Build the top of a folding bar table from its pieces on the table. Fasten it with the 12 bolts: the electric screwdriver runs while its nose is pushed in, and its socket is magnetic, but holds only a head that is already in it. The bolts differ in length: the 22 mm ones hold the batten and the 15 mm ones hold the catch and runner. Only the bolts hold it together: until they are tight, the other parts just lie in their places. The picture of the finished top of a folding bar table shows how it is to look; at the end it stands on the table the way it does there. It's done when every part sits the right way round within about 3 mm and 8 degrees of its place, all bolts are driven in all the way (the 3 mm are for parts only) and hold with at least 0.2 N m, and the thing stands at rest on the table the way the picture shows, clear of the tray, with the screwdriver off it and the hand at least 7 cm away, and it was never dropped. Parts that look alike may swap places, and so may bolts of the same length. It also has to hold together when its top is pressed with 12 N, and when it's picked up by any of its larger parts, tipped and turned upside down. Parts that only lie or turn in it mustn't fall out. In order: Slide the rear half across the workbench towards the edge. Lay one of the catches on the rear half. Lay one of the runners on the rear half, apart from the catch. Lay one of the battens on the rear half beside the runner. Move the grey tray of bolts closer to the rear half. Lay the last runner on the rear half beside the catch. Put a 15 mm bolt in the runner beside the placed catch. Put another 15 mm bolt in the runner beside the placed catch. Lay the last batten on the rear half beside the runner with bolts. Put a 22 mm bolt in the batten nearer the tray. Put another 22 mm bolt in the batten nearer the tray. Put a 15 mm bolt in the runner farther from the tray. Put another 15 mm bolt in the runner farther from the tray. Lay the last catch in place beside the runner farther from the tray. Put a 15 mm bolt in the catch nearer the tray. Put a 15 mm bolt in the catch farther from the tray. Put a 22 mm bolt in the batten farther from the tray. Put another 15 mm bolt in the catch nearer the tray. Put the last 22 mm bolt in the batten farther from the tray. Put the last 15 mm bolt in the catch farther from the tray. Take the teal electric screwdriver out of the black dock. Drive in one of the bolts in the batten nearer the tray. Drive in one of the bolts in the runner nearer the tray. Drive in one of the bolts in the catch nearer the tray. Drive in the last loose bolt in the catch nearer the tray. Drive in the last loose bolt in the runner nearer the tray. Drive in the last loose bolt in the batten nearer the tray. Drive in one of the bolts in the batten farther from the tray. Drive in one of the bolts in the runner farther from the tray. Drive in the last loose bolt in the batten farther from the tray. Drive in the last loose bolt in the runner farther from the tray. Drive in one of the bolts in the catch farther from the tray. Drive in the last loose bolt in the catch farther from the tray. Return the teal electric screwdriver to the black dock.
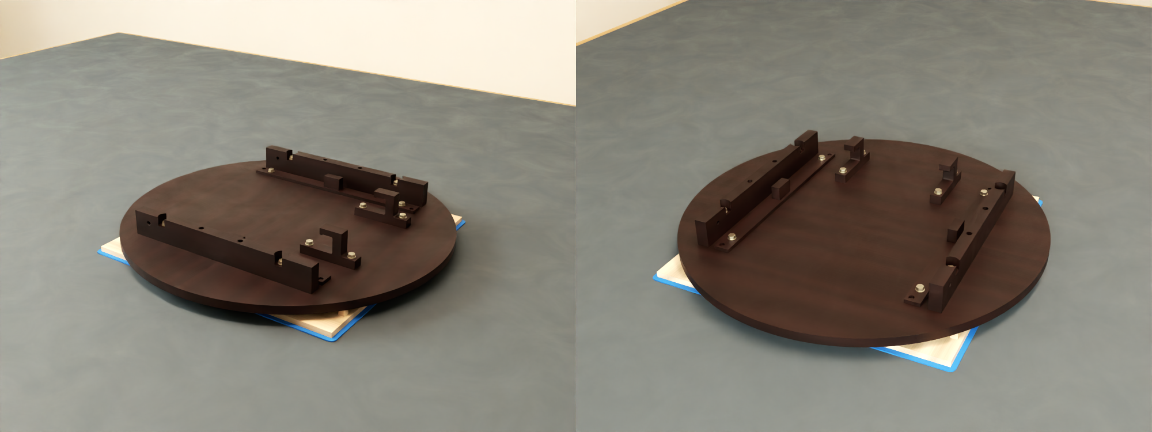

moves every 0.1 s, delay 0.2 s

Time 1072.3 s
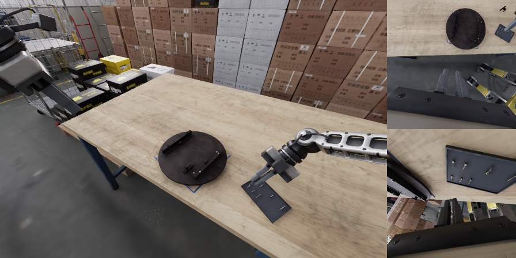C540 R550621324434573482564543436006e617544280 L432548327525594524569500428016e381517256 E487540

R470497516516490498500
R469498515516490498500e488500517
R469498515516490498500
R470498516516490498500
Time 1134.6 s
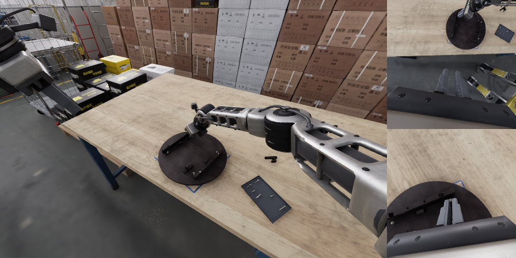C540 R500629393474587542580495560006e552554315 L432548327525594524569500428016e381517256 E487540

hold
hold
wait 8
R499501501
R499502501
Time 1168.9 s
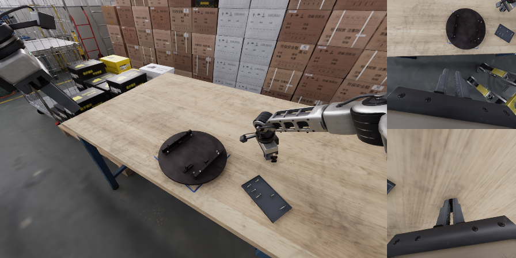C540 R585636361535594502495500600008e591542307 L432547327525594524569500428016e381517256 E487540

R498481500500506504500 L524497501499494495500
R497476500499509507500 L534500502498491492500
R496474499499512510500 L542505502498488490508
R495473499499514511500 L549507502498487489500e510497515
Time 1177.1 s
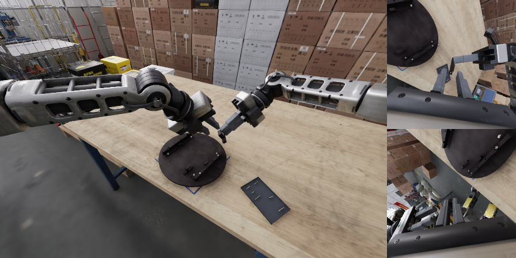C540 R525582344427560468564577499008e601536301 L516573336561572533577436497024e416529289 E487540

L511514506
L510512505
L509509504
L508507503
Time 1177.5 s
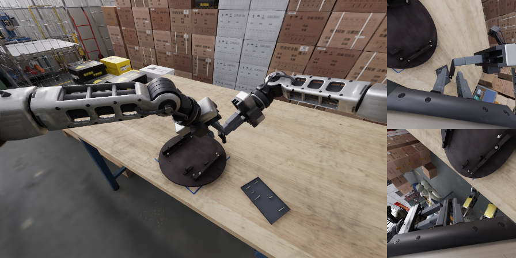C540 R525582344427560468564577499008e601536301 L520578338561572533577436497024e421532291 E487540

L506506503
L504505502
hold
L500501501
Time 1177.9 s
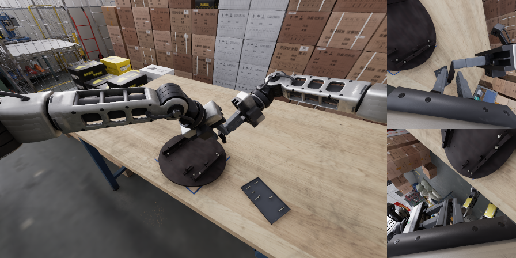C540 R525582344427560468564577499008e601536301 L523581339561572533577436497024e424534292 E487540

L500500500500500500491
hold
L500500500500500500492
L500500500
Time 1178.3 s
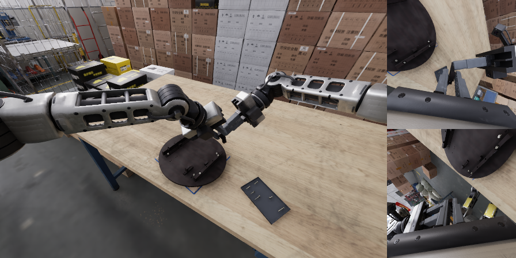C540 R525582344427560468564577499008e601536301 L523581340561572533577436497015e424534292 E487540

L500500500500500500496
hold
L500500500500500500496
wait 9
R500500500499500500514
R500500500499500500511
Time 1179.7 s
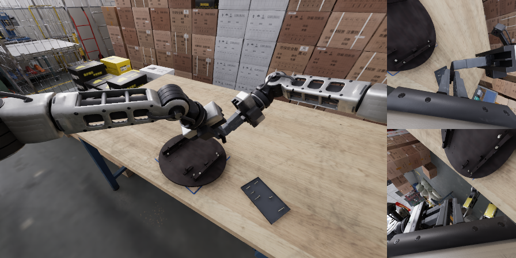C540 R525582344427560468564577499008e601536301 L523581340561572533577436497010e424534292 E487540

R500500500500500500500
hold
hold
hold
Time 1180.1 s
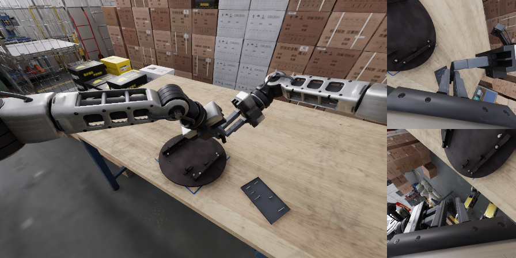C540 R525582344427560468564577498022e601536301 L523581340561572533577436497010e424534292 E487540

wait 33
R501499500
R504498502
R508495504
R513490507
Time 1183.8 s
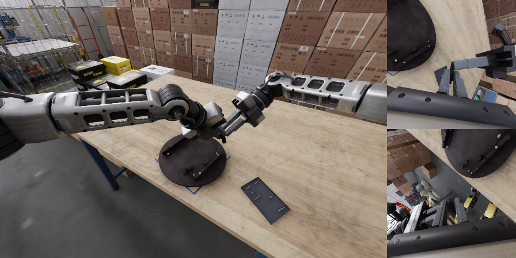C540 R525582345427560468564577498019e601536301 L523581340561572533577436497010e424534292 E487540

R517486509
R519485509
R521483510
R523480511
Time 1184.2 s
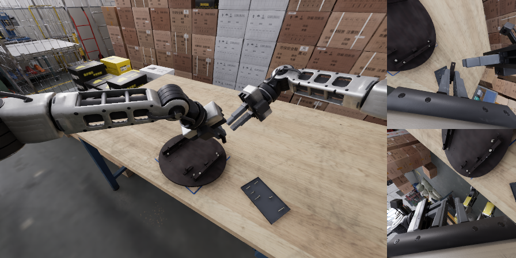C540 R532577348427560468564577498019e602534300 L523581340561572533577436497010e424534292 E487540

R526477512
R530474512
R533470511
R533465508
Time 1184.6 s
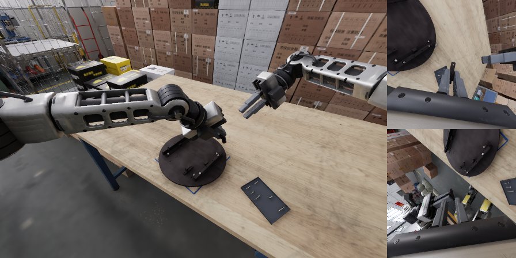C540 R544567353427560468564577498019e602531300 L523581340561572533577436497010e424534292 E487540

R530460503
R524457495
R516456486
R506458476e516485483
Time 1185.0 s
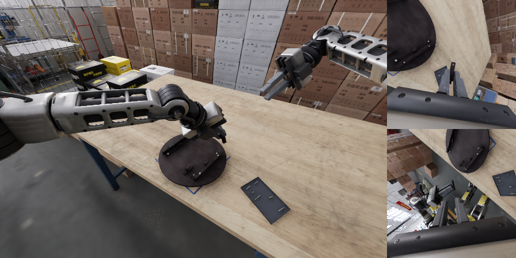C540 R557550354427560468564577498019e602526300 L523581340561572533577436497010e424534292 E487540

R496460469
R489463465
R486467465
R485473469
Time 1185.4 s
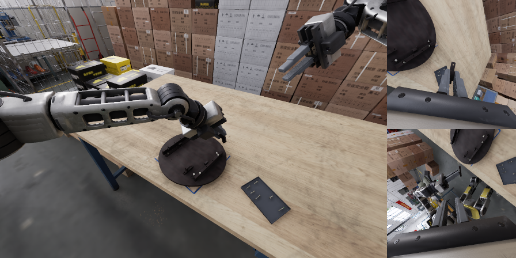C540 R556532342427561468564577498019e609520291 L523580340561572533577436497010e424534292 E487540

R485479474
R488485478
R491490482
R495495488
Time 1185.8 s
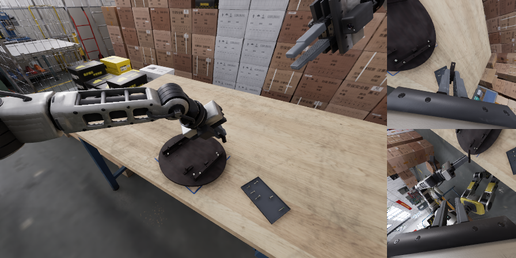C540 R550522330427561468564577498019e613519286 L523580340561572533577436497010e424534292 E487540

R497498493
hold
hold
R500501500
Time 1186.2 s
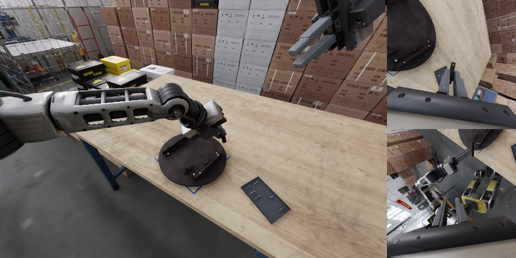C540 R548521326427560468564577498019e615520284 L523580340561572533577436497010e424534292 E487540

hold
hold
hold
hold
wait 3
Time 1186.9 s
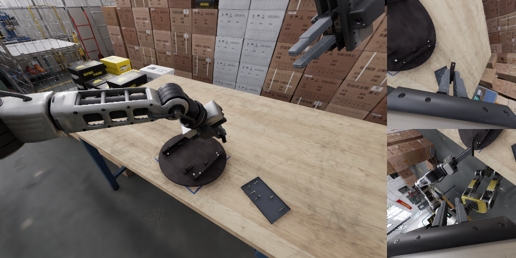C540 R548521326427560468564577498019e615520284 L523580340561572533577436497010e424534292 E487540

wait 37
L499497500
L498492500
L494485502501501502500
L489482505502503504500
L479487511504506507500
L470495517505509510500
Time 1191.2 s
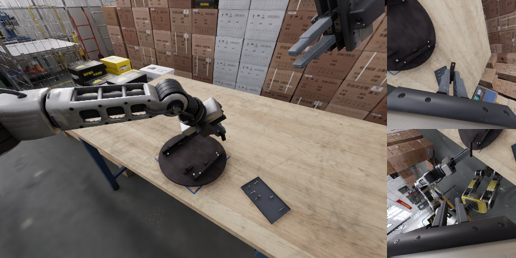C540 R548521326427560468564577498019e615520284 L521576340560573533578438495010e423531291 E487540

L463507520506511512500
L459518520506511513500
L459526518506512513500
L460528517506512513500
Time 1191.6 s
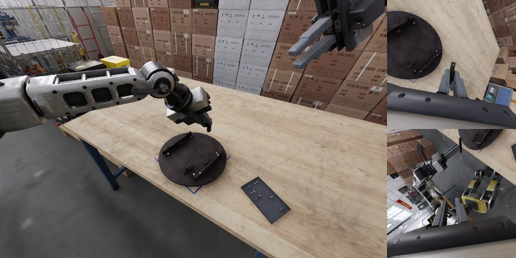C540 R548521326427560468564577498019e615520284 L508576348553579531585451480010e418530290 E487540

L464533517505512513500
L467538517504513513500
L471540515504513513500
L474541512504513513500
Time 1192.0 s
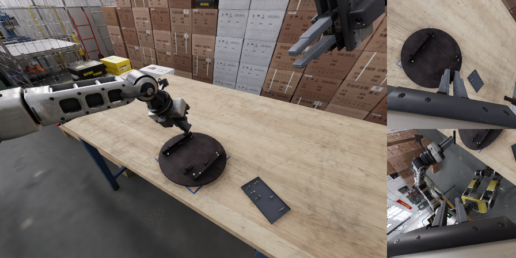C540 R548521326427560468564577498019e615520284 L491589355542586529587470461010e417536289 E487540

L480543508504513512500
L486544505503513512500
L491543503503512511500
L496541502502510509500
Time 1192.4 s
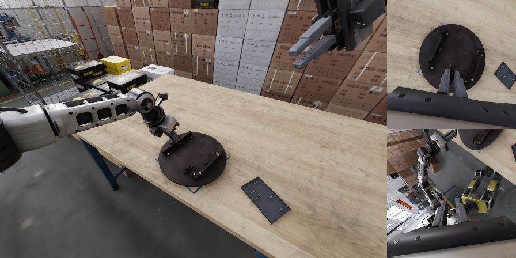C540 R548521326427560468564577498019e615520284 L481608360531591526581489443010e422544290 E487540

L497535501501507506500
L498527501501505504500
L498517501
L499510500
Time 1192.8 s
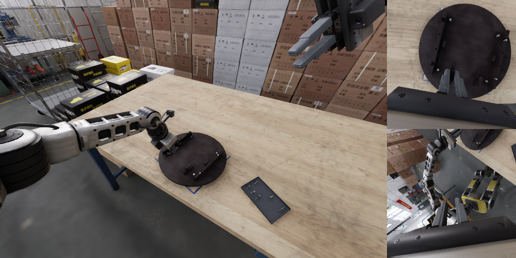C540 R548521326427560468564577498019e615520284 L479624361524594525573499432010e428551290 E487540

L499505500
hold
hold
hold
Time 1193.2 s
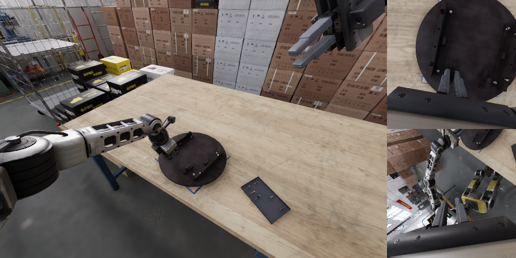C540 R548521326427560468564577498019e615520284 L479628361523594525572500431010e429552290 E487540

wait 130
L500501499
L500503499
L500506499
L500508499
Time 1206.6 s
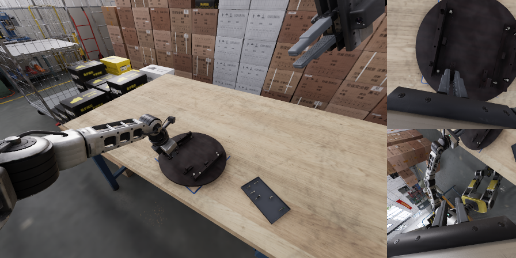C540 R548521326427560468564577498019e615520284 L479629361523594525572500431010e429553290 E487540

L501507499
L501505499
L500503499500500501500
hold
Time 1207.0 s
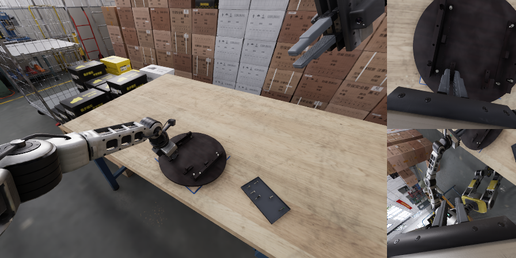C540 R548521326427560468564577498019e615520284 L479631360523594525572500431010e430554290 E487540

L500502499
L500502499
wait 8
L500502499
hold
hold
hold
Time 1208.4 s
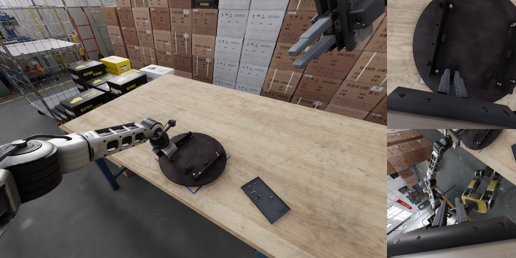C540 R548521326427560468564577498019e615520284 L479632360523594525573501431010e430554290 E487540

hold
hold
hold
hold
hold
hold
hold
hold
hold
hold
hold
hold
hold
L500501499499500500500
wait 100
L500500499499500500515
L500500499499500500507
hold
hold
hold
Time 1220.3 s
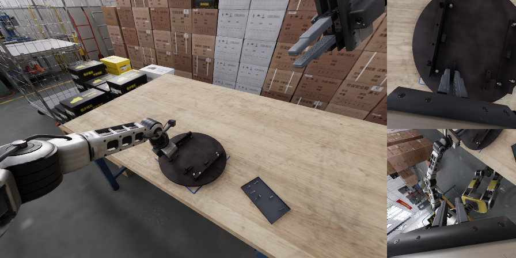C540 R548521326427560468564577498019e615520284 L479632360523594525573500431011e430554290 E487540

L500499501
hold
hold
hold
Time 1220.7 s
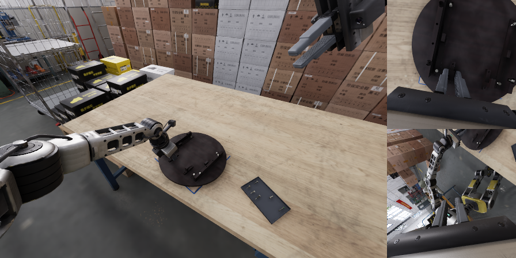C540 R548521326427560468564577498019e615520284 L479632360523594524573500431017e430554290 E487540

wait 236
L500498500
L500495500
L500490499
L500485499
L500479500e493484502
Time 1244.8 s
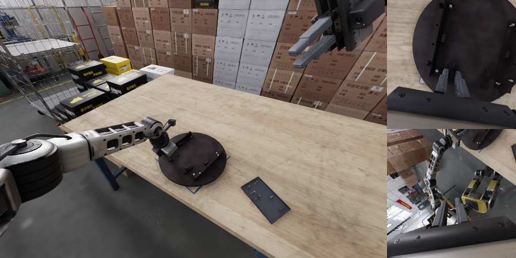C540 R548521326427560468564577498019e615520284 L479630360523594524573500431017e429553290 E487540

L499474501
L498469500
L498463500
L497457500
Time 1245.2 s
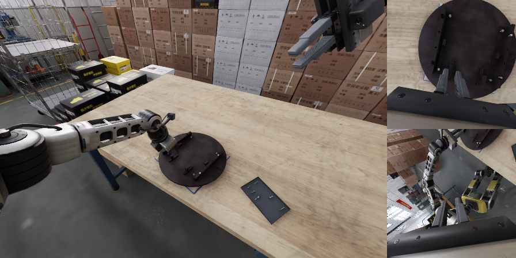C540 R548522326427560468564577498019e615520284 L478621360523594524573500431017e425546291 E487540

L497453498
L494450495
L491449492
L486450490
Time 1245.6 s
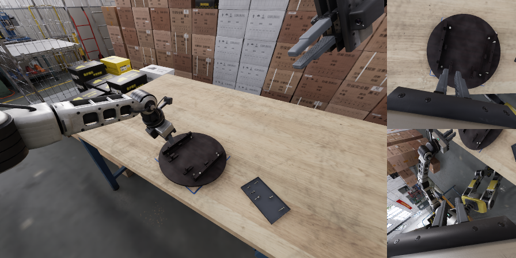C540 R548522326427560468564577498019e615520284 L477602359523594525573500431017e419535290 E487540

L482451487
L479453486
L477457484
L474461482
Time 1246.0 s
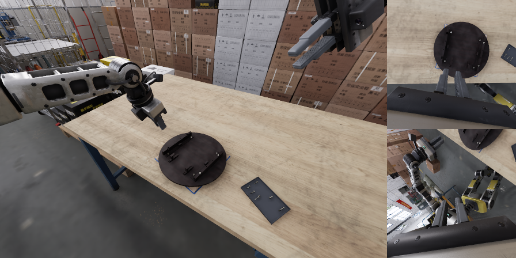C540 R548522326427560468564577498019e615520284 L470580355523594525573501431017e410524285 E487540

L471465479
L469468476
L467469473e472485472
L467471473
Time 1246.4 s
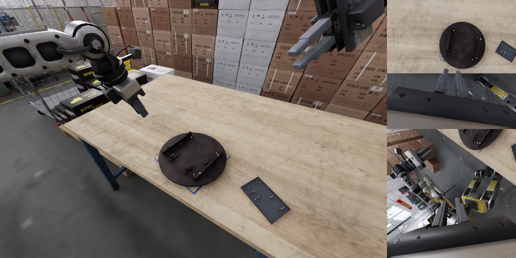C540 R548521326427560468564577498019e615520284 L459563346523594525573501431017e398517276 E487540

L468475474
L469478476
L470480479
L474484482
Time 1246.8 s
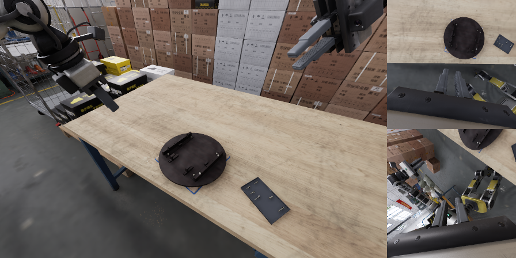C540 R548522326427560468564577498019e615520284 L444551335523594525573501431017e388514264 E487540

L478489485
L484494489
L490498493
L495499497
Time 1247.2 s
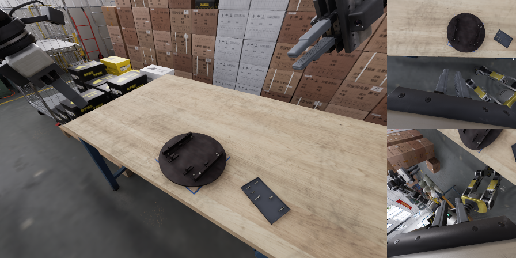C540 R548522326427560468564577498019e615520284 L434545328523594525573500431017e382514256 E487540

L498500499
hold
hold
hold
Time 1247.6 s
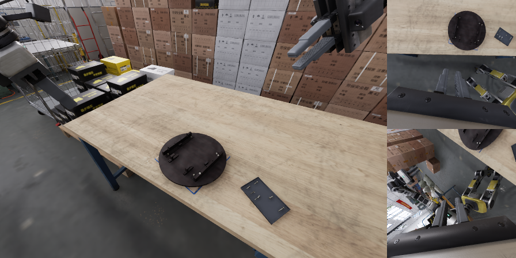C540 R548522326427560468564577498019e615520284 L432545326523594524573500431017e382514255 E487540

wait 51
R500498500
R501496499499500500500
R503499498497502499500
R504507497495504498500
R506523496492506496500
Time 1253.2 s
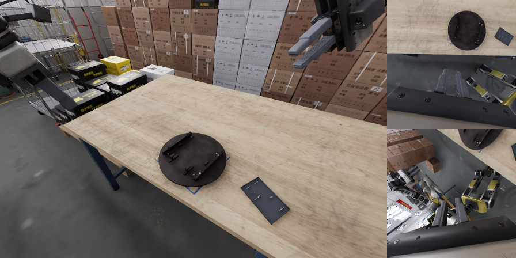C540 R549521326427560467564577497019e615520284 L432545326523594524573500431017e382514255 E487540

R507539496489509495500
R507548497488510494500
R507550497487510494492
R505550497487510494500
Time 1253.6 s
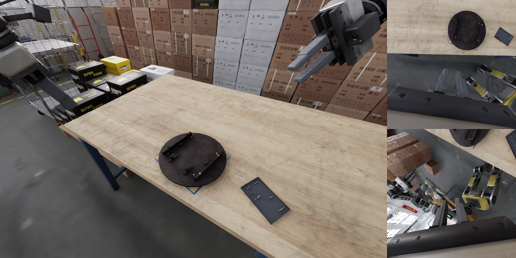C540 R551533324427560467567571480019e619525279 L432545326523594524573500431017e382514255 E487540

R505551496487510493500
R505551497487510493500
R505549498487511494500
R504550499487511494500
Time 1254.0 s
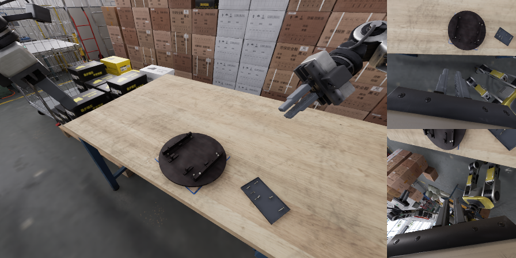C540 R553555323428560466569558457011e621530275 L432545326523594524573500431017e382514255 E487540

R504552500486511493500
R503552500487510493500
R504551499487510493500e496503507
R504551498487510493500
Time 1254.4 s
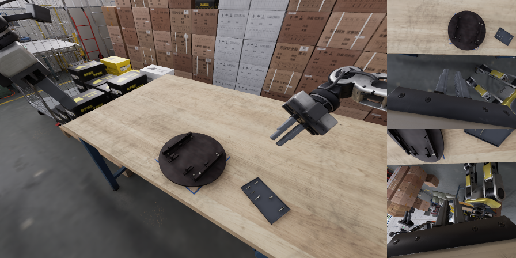C540 R555577322427560465564541435011e621533275 L432545326523594524573500431017e382514255 E487540

R503551498487511493500
R502550498488511493500 L500501500
R502549499489510494500e490510516
R502545500489509494500
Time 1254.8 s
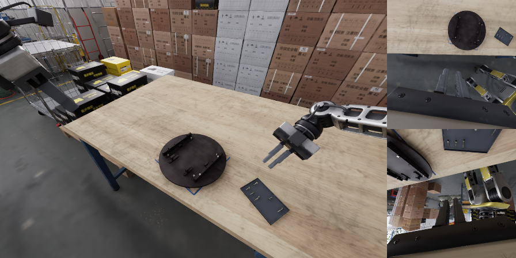C540 R557601321428560465556520420011e618538280 L432546326523594524573500431017e381514255 E487540

R502539502491508495500
R502533501493506496500
R501527500496503497500
R499519500
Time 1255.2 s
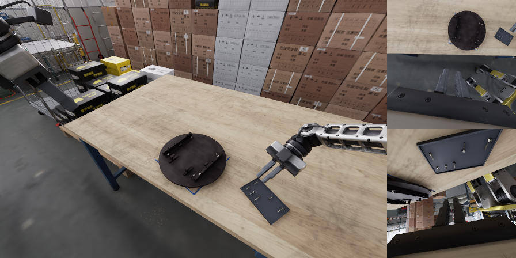C540 R557619321428560465546503411011e613543287 L432546326523594524573500431017e381514255 E487540

R499512500
R500506501
hold
R500500500
